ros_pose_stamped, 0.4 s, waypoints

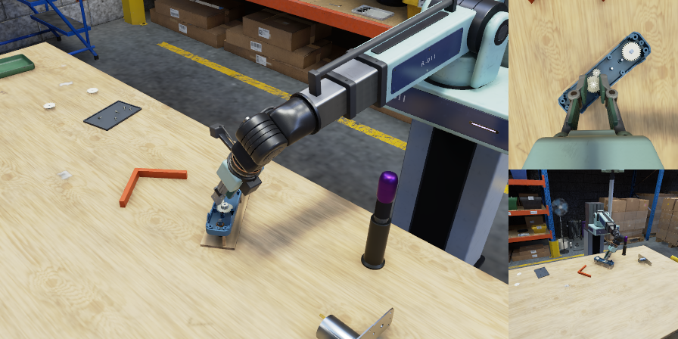R 595 -210 80, -5 -51 -86, -100 9 0, 20. Base. Camera 1169 420 753, -59 -56 -58, -69 73 0
pose: {position: {x: 0.5948, y: -0.2099, z: 0.0799}, orientation: {x: 0.650, y: -0.711, z: 0.180, w: 0.199}}
gripper: {position: 0.0199}
base: {forward: 0.0000, left: 0.0000, turn_left: 0.000}

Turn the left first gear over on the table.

pose: {position: {x: 0.5942, y: -0.2105, z: 0.0929}, orientation: {x: 0.650, y: -0.711, z: 0.179, w: 0.199}}
